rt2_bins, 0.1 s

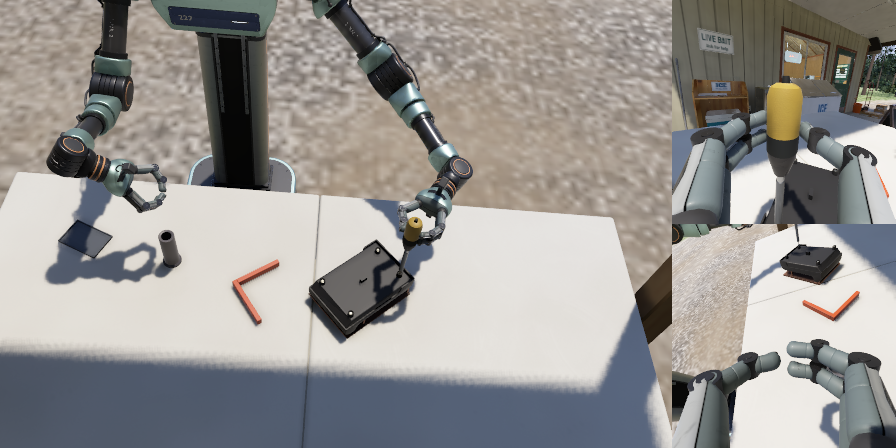R 548 -74 955, -7 82 -57, 97 -7 -22, 6, tips 0 -12 130, 12 11 130, -12 11 130. L 645 518 1009, 86 -50 9, -50 -86 0, 30, tips 0 23 144, 12 -24 146, -12 -24 146. Base. Camera 1479 285 2164, -59 4 -81, -3 100 7

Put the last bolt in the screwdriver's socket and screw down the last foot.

0 128 128 128 128 128 128 243 128 128 128 128 128 128 128 128 128 128 129 127 128 128 128 224 128 128 128 128 128 128 128 128 128 128 128 128
